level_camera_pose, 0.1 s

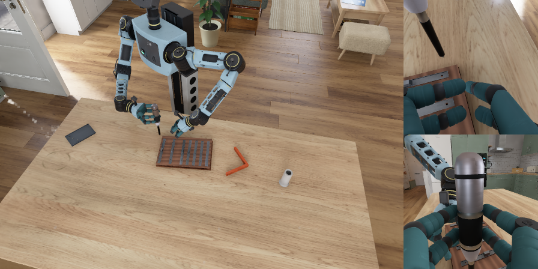R -242 963 916, 90 -1 -44, -44 0 -90, 26, tips 18 -22 130, 19 20 131, -19 21 131, -19 -21 131. L -159 1086 938, -66 70 26, 37 0 93, 0, tips 1 -1 132, 19 -13 105, -19 -13 106, -19 13 106. Base. Camera 1166, 0 77 64, 100 1 0
R439741479590499456456500410026t500500500i500500500m500500500r500500500 L460772485434570526537500593000t500500500i500500500m500500500r500500500 B500500500

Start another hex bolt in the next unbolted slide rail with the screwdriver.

R439740479590499456456500410011t500520492i499468483m499468484r499532484 B477535500
